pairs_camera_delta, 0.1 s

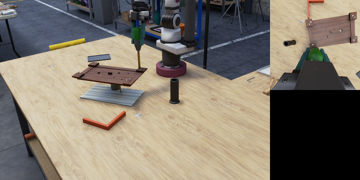R 11 -220 1342, -6 95 29, -79 -22 57, 37. Camera 667, -6 -89 -45

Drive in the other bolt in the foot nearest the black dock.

position x=-1 y=+3 z=+2 rotation rx=+0.2 ry=+0.0 rz=+0.0 grip=-10
